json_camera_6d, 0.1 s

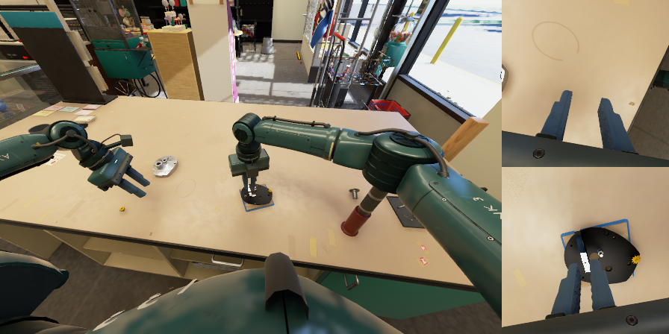R -5 56 582, 1 72 69, 96 -20 20, 13. L -323 63 530, 42 63 65, 15 66 -74, 33. Base. Camera 504, 0 -72 -69
{"right": {"position": [-0.005, 0.056, 0.582], "rotation": [-0.279, -0.660, 0.698, 0.960, -0.199, 0.195], "gripper": 0.013}, "left": {"position": [-0.323, 0.063, 0.530], "rotation": [0.893, -0.411, -0.181, 0.154, 0.659, -0.737], "gripper": 0.033}, "base": [0.000, 0.000, 0.000]}

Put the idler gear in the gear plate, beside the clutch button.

{"right": {"position": [-0.005, 0.056, 0.582], "rotation": [-0.278, -0.660, 0.698, 0.960, -0.199, 0.195], "gripper": 0.013}, "left": {"position": [-0.368, 0.078, 0.530], "rotation": [0.962, -0.274, -0.014, 0.179, 0.665, -0.725], "gripper": 0.033}, "base": [0.000, 0.000, 0.000]}
